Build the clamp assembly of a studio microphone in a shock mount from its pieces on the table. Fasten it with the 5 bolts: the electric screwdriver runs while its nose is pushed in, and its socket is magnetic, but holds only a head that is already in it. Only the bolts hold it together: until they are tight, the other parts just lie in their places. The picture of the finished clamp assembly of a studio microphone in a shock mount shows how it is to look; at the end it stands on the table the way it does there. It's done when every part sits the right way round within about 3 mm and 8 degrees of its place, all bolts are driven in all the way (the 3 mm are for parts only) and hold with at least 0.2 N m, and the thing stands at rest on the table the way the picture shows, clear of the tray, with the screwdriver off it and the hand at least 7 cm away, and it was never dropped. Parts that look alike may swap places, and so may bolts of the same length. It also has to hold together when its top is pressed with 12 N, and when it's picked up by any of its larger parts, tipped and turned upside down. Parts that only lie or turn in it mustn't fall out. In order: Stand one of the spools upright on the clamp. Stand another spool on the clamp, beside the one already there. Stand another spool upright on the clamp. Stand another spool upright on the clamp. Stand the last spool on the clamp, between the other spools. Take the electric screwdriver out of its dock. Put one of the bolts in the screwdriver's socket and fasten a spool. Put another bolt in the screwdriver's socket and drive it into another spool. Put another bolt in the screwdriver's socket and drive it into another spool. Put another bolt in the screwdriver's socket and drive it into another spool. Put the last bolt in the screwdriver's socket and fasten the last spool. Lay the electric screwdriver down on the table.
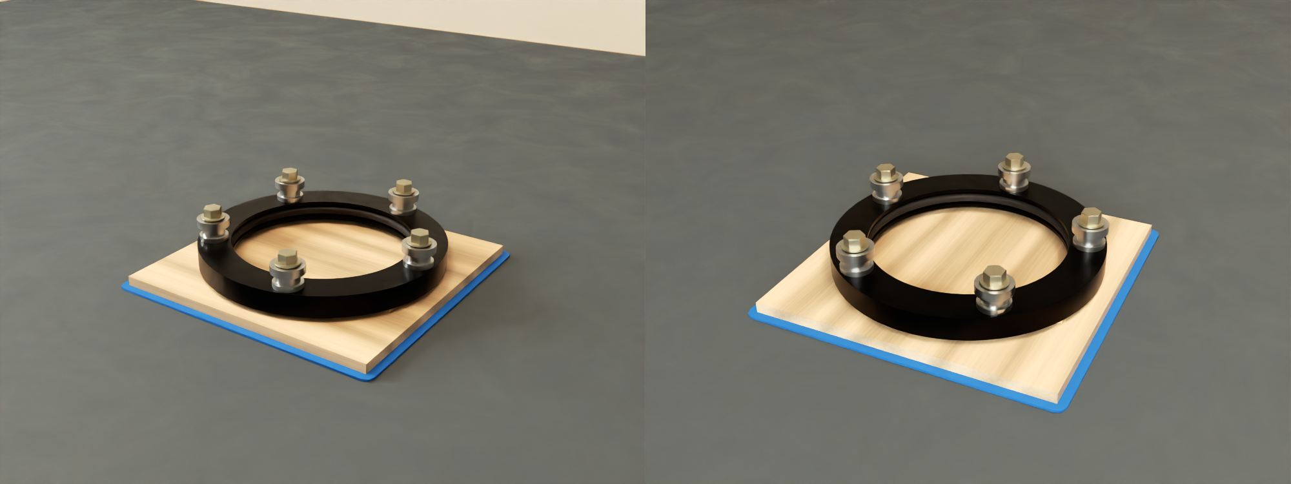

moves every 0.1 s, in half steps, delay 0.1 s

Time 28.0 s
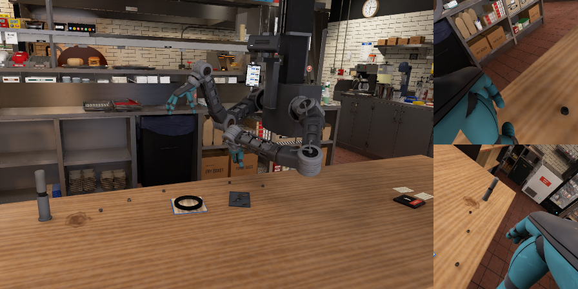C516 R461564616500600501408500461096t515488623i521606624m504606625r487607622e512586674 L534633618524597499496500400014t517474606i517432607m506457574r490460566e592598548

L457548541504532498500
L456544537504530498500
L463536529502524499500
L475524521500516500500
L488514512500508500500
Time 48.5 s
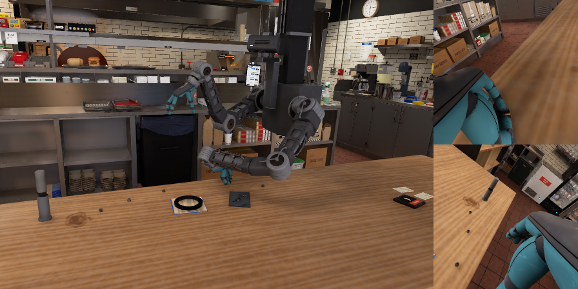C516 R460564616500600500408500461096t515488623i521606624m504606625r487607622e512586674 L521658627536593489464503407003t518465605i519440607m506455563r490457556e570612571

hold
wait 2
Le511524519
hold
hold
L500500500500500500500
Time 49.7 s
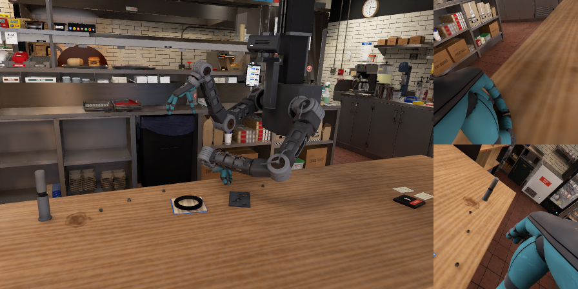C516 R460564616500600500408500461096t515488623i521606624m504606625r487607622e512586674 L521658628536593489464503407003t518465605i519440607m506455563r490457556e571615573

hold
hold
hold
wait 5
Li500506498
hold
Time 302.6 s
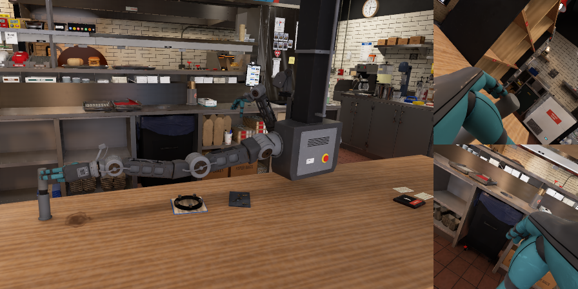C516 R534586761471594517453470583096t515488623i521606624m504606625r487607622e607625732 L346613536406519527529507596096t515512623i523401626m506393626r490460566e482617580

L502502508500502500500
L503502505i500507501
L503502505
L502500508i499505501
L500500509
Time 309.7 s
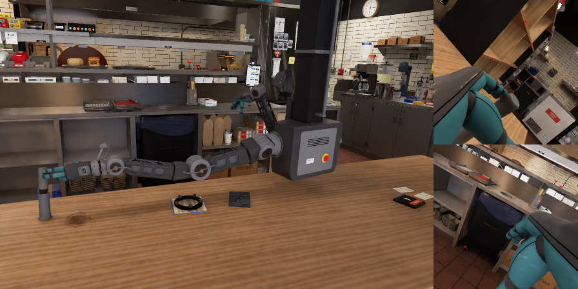C516 R534586761471594517453470583096t515488623i521606624m504606625r487607622e607625732 L347613538406519527529507595096t515512623i523399626m506393626r490460566e482621581

Li500503500
hold
Li500504501
Li500506502
Li501507502
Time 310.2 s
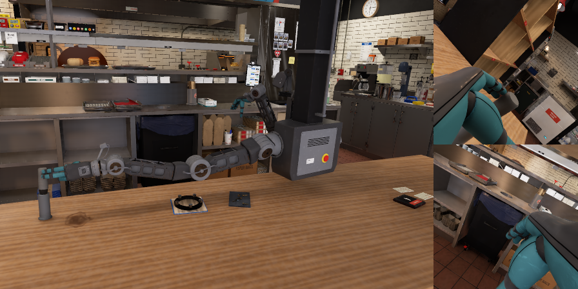C516 R534586761471594517453470583096t515488623i521606624m504606625r487607622e607625732 L347613538406519527529507595096t515512623i523396625m506393626r490460566e482621581

Li501508502
Li501508502
hold
Li500507502
hold
Li499508502
Li499507501
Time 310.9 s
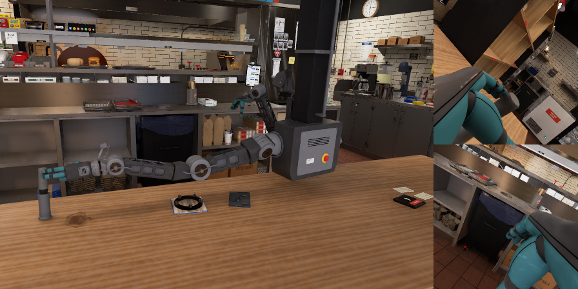C516 R534586761471594517453470583096t515488623i521606624m504606625r487607622e607625732 L347613538406519527529507595096t515512623i524399626m506393626r490460566e482621581

hold
Li500505501
Li500505501
Li500506502
hold
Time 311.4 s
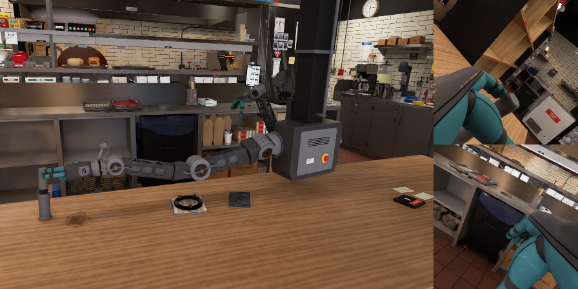C516 R534586761471594517453470583096t515488623i521606624m504606625r487607622e607625732 L347613538406519527529507595096t515512623i523400626m506393626r490460566e482621581

Li500507501
Li500506501
Li500504501
Li500504501
hold
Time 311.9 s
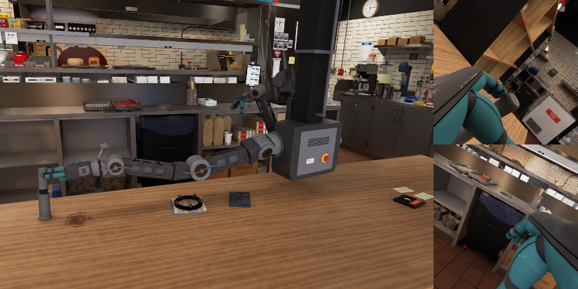C516 R534586761471594517453470583096t515488623i521606624m504606625r487607622e607625732 L347613538406519527529507595096t515512623i523399626m506393626r490460566e482621581

hold
Li500505501
L498500501
L499500498
L500502496
L500502496500500500500i500506501
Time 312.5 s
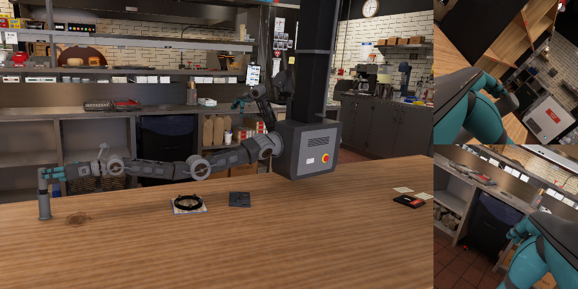C516 R534586761471594517453470583096t515488623i521606624m504606625r487607622e607625732 L347613537406519527529507595096t515512623i523399626m506393626r490460566e482620581

L499502498
L499504498
L499504498500500500500i499508502
L498502496i499509503
L496502497
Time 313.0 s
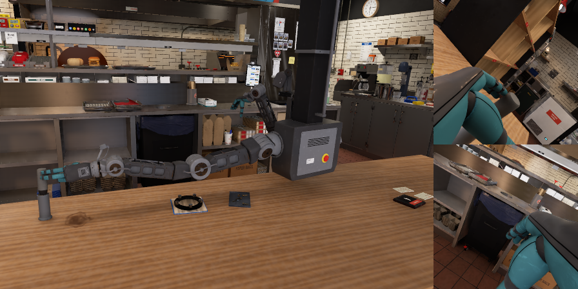C516 R534586761471594517453470583096t515488623i521606624m504606625r487607622e607625732 L347613536405519527528507596096t515512623i523399626m506393626r490460566e482619580

L499504498i499509502
L500504500500500500500i500507501
L500506500i500504501
L499504498i500504501
L498504496i500505501
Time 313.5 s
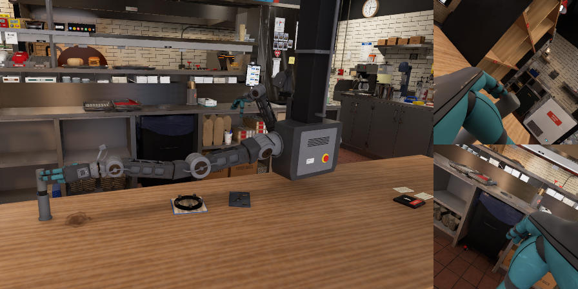C516 R534586761471594517453470583096t515488623i521606624m504606625r487607622e607625732 L347613534405518526528507596096t515512623i523398626m506393626r490460566e482617580

L497502499i500506501
L497502499
L500502500500500500500
L499502498
L497502499i500507502
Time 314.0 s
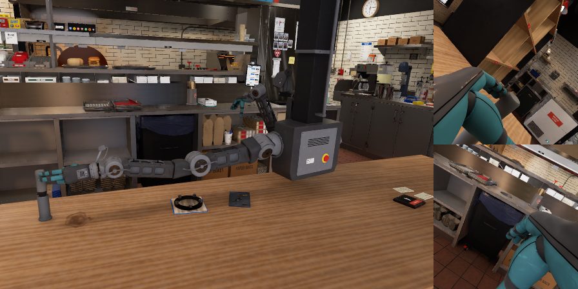C516 R534586761471594517453470583096t515488623i521606624m504606625r487607622e607625732 L347613532405518525527507596096t515512623i523398625m506393626r490460566e482615579

L498502496501500497500
L499502498i500507502
L499502498500500500500
L499502498
L499500498500500500500i499502500
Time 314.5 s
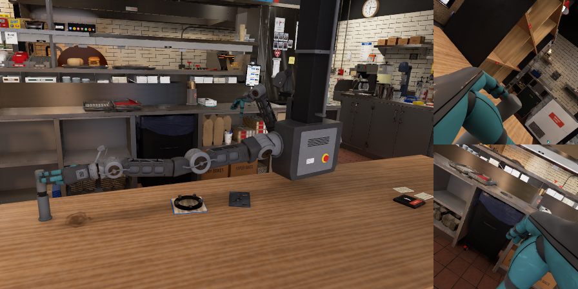C516 R534586761471594517453470583096t515488623i521606624m504606625r487607622e607625732 L347614531405519525526507596096t515512623i524403627m506393626r490460566e482612579

L501500497i499501500
L501500497i499499500
hold
Li500495499
Li501493498
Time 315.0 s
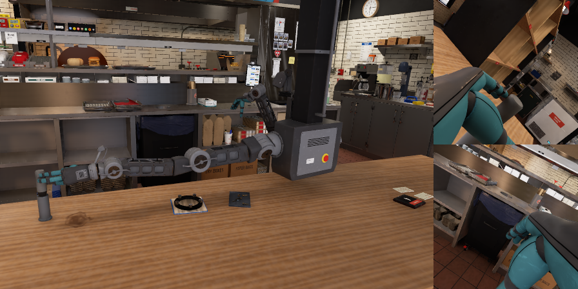C516 R534586761471594517453470583096t515488623i521606624m504606625r487607622e607625732 L347614530405519525526507596096t515512623i523402627m506393626r490460566e482610578

Li501493498
hold
Li500498499
hold
hold
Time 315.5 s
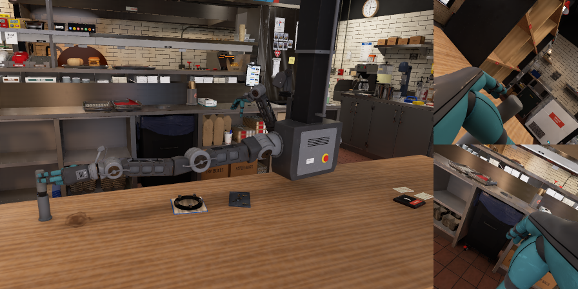C516 R534586761471594517453470583096t515488623i521606624m504606625r487607622e607625732 L347614530405519525527507596096t515512623i523397625m506393626r490460566e482610578

hold
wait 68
L502498499
L502494499
L503490501t500499501i500498500m500501500
L504480500t500494502i501500500m500503500
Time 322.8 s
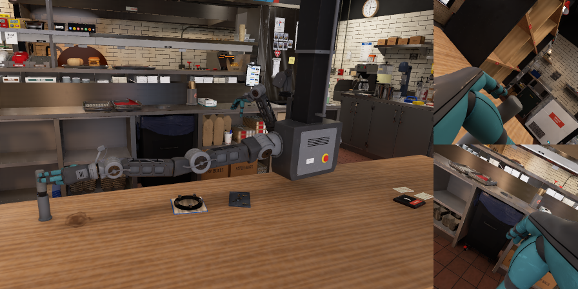C516 R534586761471594517453470583096t515488623i521606624m504606625r487607622e607625732 L347613530405519525527507596096t515512623i523399626m506393626r490460566e482612578

L507476501502500499500t500489503i500504501m500507500r500500497
L504472503505502502500t500498501i500501500m500504500r500500499
L501474506507502501500r500500501
L500472509507502501500
L500472509507504501500t500506499i500495499m500495500
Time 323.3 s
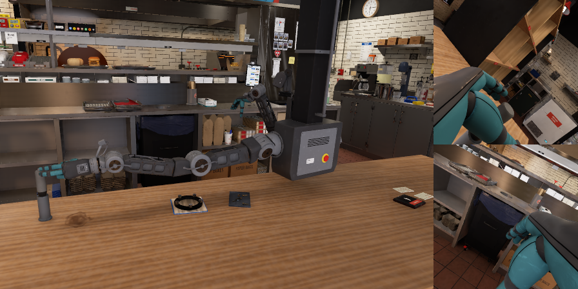C516 R534586761471594517453470583096t515488623i521606624m504606625r487607622e607625732 L348607531405518526527504596092t515507625i524399626m506399626r490460565e482614578

L499480512505504502500i500495499
L497488512e501498497
L494496514503500501500
L493498512
L490502512
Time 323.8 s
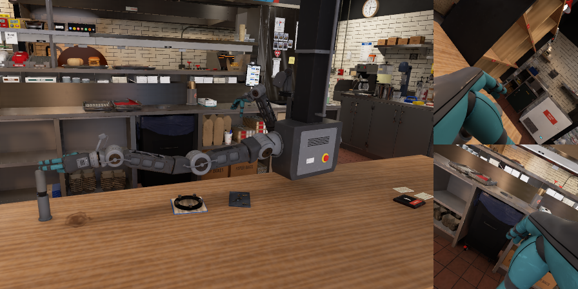C516 R534586761471594517453470583096t515488623i521606624m504606625r487607622e607625732 L348602534405515529529500596096t515512623i524395625m506394626r490460566e482613578

L490502512
L491504509
L493504508
L496504506
L496508506
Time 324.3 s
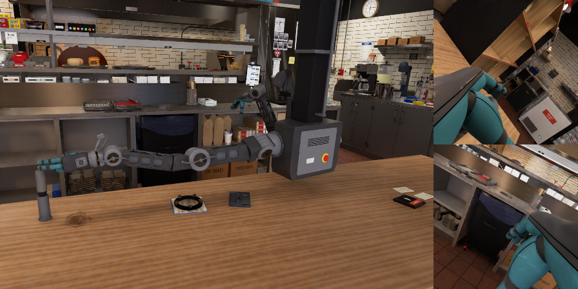C516 R534586761471594517453470583096t515488623i521606624m504606625r487607622e607625732 L345602537405515529529500596096t515512623i524395625m506394626r490460566e481610579

L498510505
L499506503
L500508500
L500506500
L500506500
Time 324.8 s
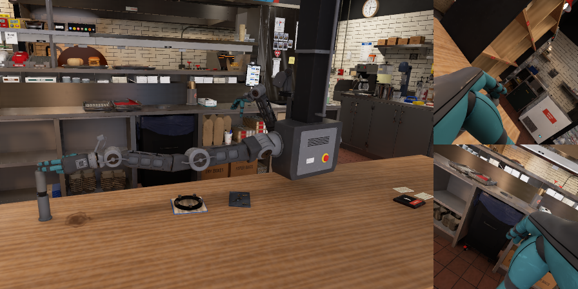C516 R534586761471594517453470583096t515488623i521606624m504606625r487607622e607625732 L345604538405515529529500596096t515512623i524395625m506394626r490460566e481610580

hold
L503506501
hold
L505506502
hold
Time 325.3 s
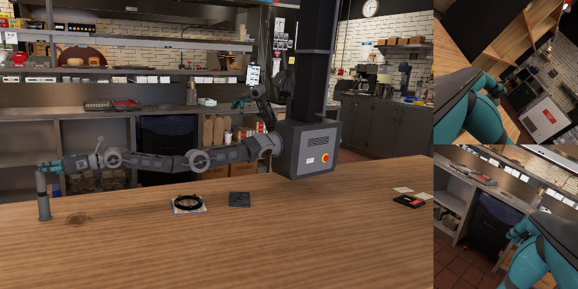C516 R534586761471594517453470583096t515488623i521606624m504606625r487607622e607625732 L345605538405515529529500596096t515512623i524395625m507394626r490460566e481612580

L506506499m498499499
L506504499
L506504499m497500500
L506502499
L504500500m497501500
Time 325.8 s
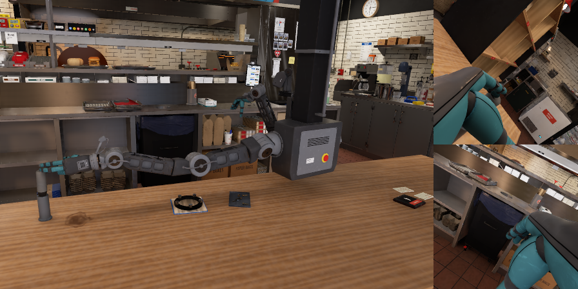C516 R534586761471594517453470583096t515488623i521606624m504606625r487607622e607625732 L346605538405515529529501596096t515513623i524395625m508393625r490460566e482616579

L501500502m497501500
L500496500m497501500
L499492498
L501488497
L503488492499498498500
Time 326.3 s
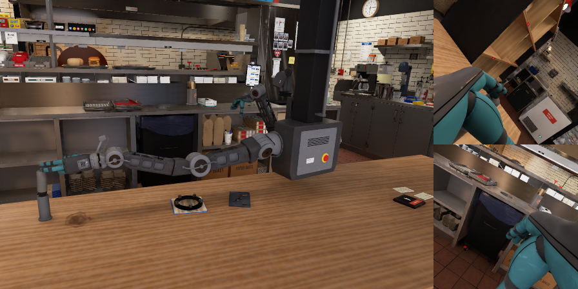C516 R534586761471594517453470583096t515488623i521606624m504606625r487607622e607625732 L347604538405515529529500596096t515512623i524395625m505393625r490460566e482616579

L507492483m501500500
L508498476499496498500m502500500
L510506475
L507510479499496498500
L504520485
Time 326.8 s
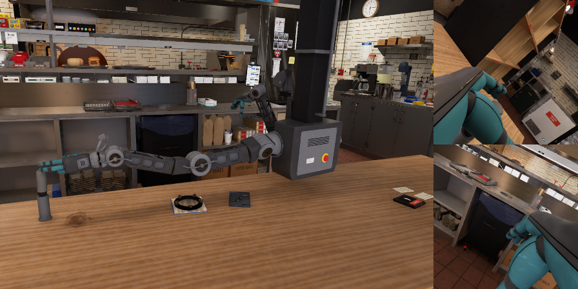C516 R534586761471594517453470583096t515488623i521606624m504606625r487607622e607625732 L348603533405517527527501596096t515512623i524395625m506394625r490460566e483615578

L500526491496498502500
L496530495
L495530498496500500500
L496524497
L497520499
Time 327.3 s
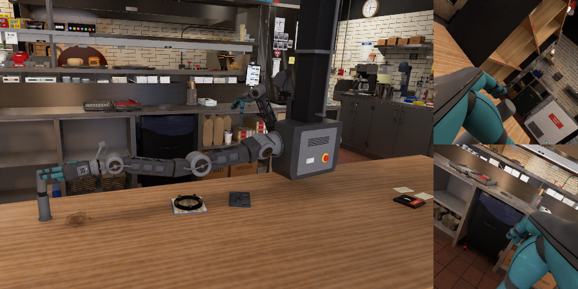C516 R534586761471594517453470583096t515488623i521606624m504606625r487607622e607625732 L348610531405517525526503597096t515512623i524395625m506394625r490460566e483615578

L498514501
L498510501499500498500
hold
hold
hold
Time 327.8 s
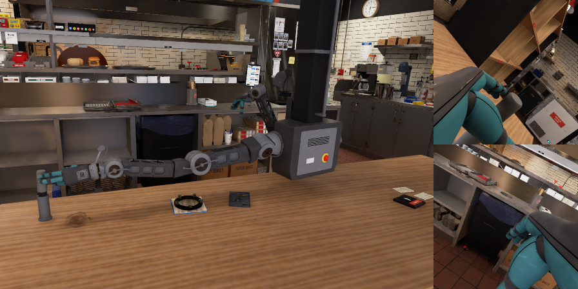C516 R534586761471594517453470583096t515488623i521606624m504606625r487607622e607625732 L348614530405518525526504597096t515512623i524395625m506394625r490460566e482614578

hold
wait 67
L498498501504500503500
L498494501505500506500
L496490500506502508500
L496492500506502508500
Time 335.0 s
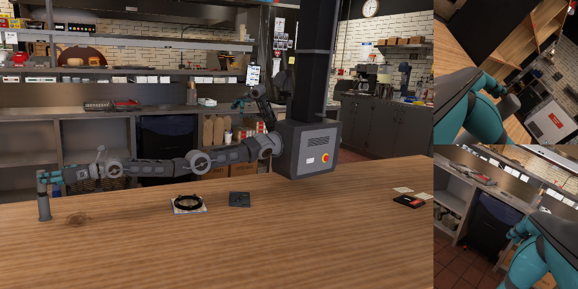C516 R534586761471594517453470583096t515488623i521606624m504606625r487607622e607625732 L347613531404515525526503597096t515512623i524395625m506394625r490460566e482613578

L498492496505500506500
L498498501
L499498503
Le502514499
L500498504
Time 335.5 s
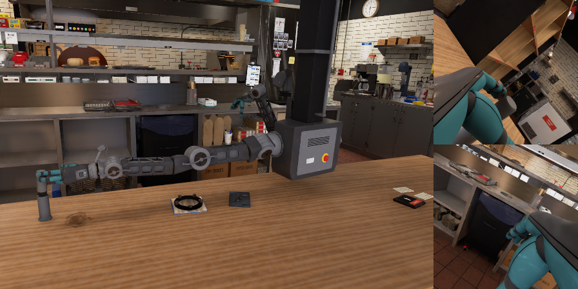C516 R534586761471594517453470583096t515488623i521606624m504606625r487607622e607625732 L347611531404510526526500596096t515512623i524395625m506394625r490460566e481609578

L498498505e500508500
L498500505
L498502505
L496504506500502500500e499492503
L498500505
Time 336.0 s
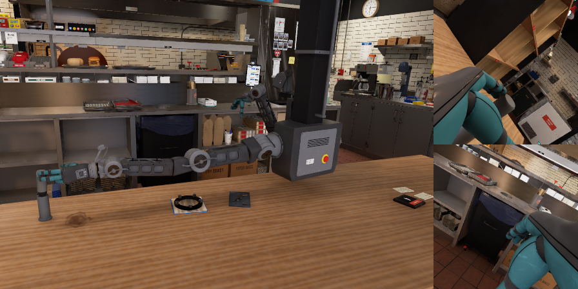C516 R534586761471594517453470583096t515488623i521606624m504606625r487607622e607625732 L346611532404511526526500596096t515512623i524395625m506394625r490460566e482612579

L498498505
L497502508t500499500i500501500m500502500e497492504
L497502508t500497501i500503501m500503501
L496502506497500499500t500492502i500505502m500506501r500500499e498500505
L495502509497498499500r500500497
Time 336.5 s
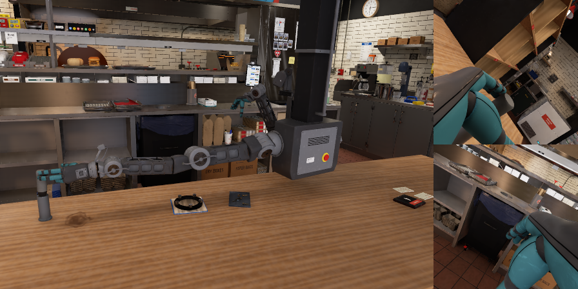C516 R534586761471594517453470583096t515488623i521606624m504606625r487607622e607625732 L346611533404510527527500596096t515512623i523395624m506393625r490460566e481608579

L495500509497498499500
L496500511497498499500m500504501r500500497
L497502508497498499500r500499498
L497500508497498499500
L496500506496496497500
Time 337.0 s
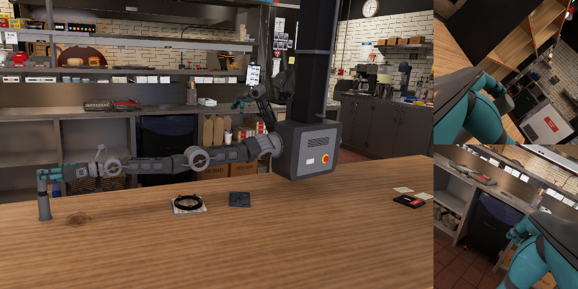C516 R534586761471594517453470583096t515488623i521606624m504606625r487607622e607625732 L345611534404512524524503597094t515504625i523396625m506395625r490460562e481610581

L496500506
L496500506497498499500
L496500506497498499500r500500499
L497500508497498499500e498490505
L496500506496498500500
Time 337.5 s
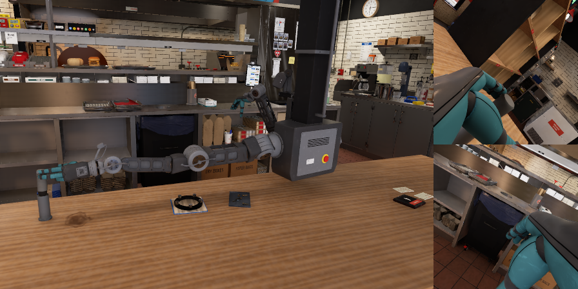C516 R534586761471594517453470583096t515488623i521606624m504606625r487607622e607625732 L345611534403514520521505598094t515504625i523396625m506395626r490459561e480609582

L496500506496496500500
Lt500497501i500507502m501506500r500500501
hold
hold
hold
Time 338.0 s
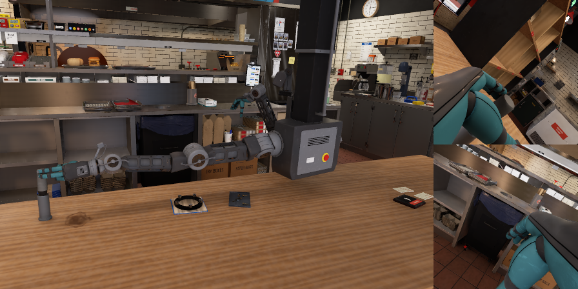C516 R534586761471594517453470583096t515488623i521606624m504606625r487607622e607625732 L345611535403515517519507598090t516502626i523397625m506397625r490459561e480608583

Li500505501
hold
hold
hold
hold
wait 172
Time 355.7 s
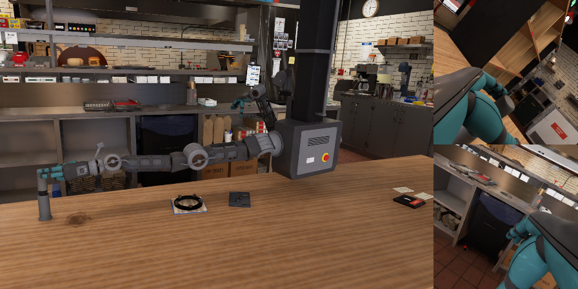C516 R534586761471594517453470583096t515488623i521606624m504606625r487607622e607625732 L344611535403515518519507598088t516501626i523398625m506398625r490459562e480608583

hold
hold
hold
hold
Lr500500501
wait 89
L498500505
L499500507
L498500510
L499500512
L499500512
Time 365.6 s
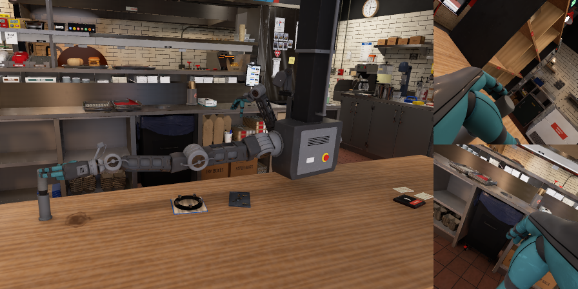C516 R534586761471594517453470583096t515488623i521606624m504606625r487607622e607625732 L344611535403515517519507598088t516501626i523399625m506398625r490459562e479609584

L500500509t500499500i500505501m500504500
L500500509
hold
Lm500504500r500500499
Lt499499500i500504500
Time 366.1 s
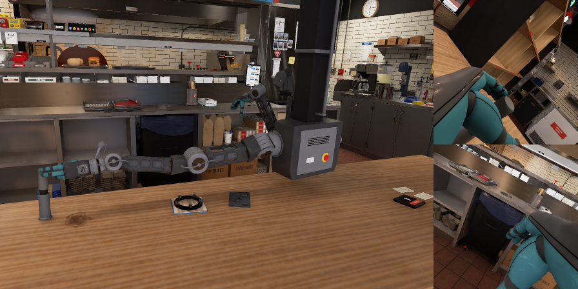C516 R534586761471594517453470583096t515488623i521606624m504606625r487607622e607625732 L344610537403515518519507598085t516500626i524400626m506399625r490459562e480613585

hold
Li500504501m500504501
Lt500499500i500505501m500505501
hold
hold
Lm500504500
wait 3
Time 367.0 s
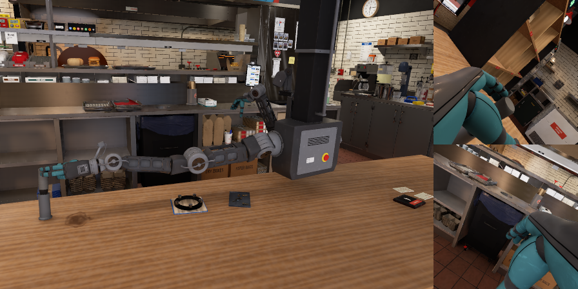C516 R534586761471594517453470583096t515488623i521606624m504606625r487607622e607625732 L344610537403515518519507598081t515498626i524403626m506401626r490459561e480613585

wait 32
Lt500501500i499502501m500503500
Lt500506499i499498500m500499500r500500502
L500504504t500511498i500494499m500495500r500501504
Lt500512497i500494499m500494500r500501504
Li500496499m500496500
hold
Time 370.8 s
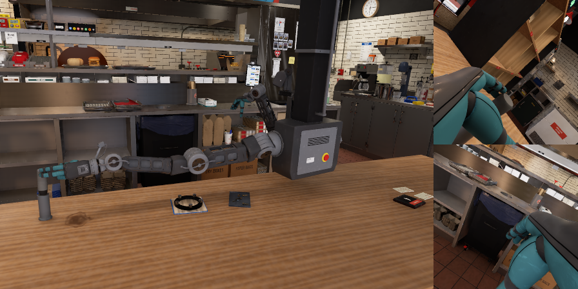C516 R534586761471594517453470583096t515488623i521606624m504606625r487607622e607625732 L345611537403515517519507598096t515510624i524393624m506391625r490460565e480614585

Lm501503501
Li499503501m501505501
Li499504501
Li499504502m501506502
Li499505502m501507502
hold
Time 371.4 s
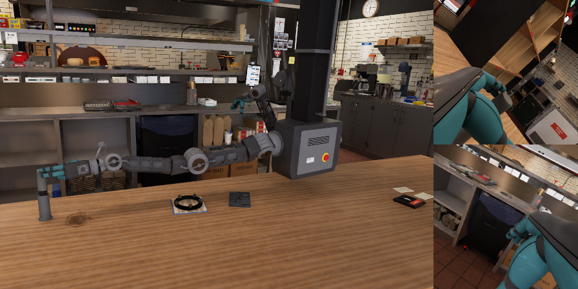C516 R534586761471594517453470583096t515488623i521606624m504606625r487607622e607625732 L345611537403515517518507598096t515512623i524392623m506390625r490460566e480614585

Lm501507501
L497502504i499504501m501507501
hold
Lm501506501
Lm501506501
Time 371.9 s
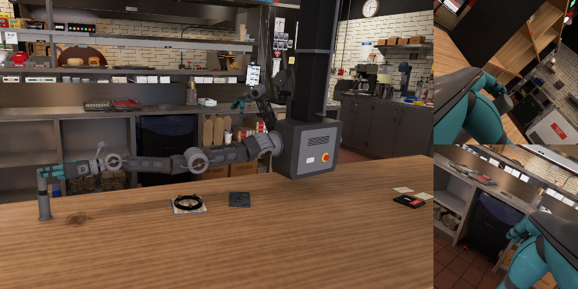C516 R534586761471594517453470583096t515488623i521606624m504606625r487607622e607625732 L344611537403515517519507598096t515512623i524395624m506394625r490460566e480613585

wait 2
Li499503501
Li499504501
Li499505501
Li498506501
Li498506502
Li498508502
Li498508502m501503500
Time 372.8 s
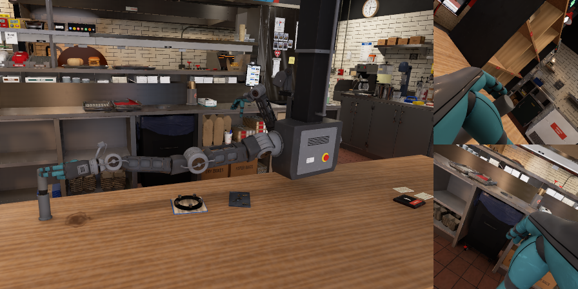C516 R534586761471594517453470583096t515488623i521606624m504606625r487607622e607625732 L344611537403515517519507598096t515512623i524397625m506395626r490460566e480613585

hold
Li498507502m500501500
Lm500500501
Lm500499500
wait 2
Li499506501m500498500
hold
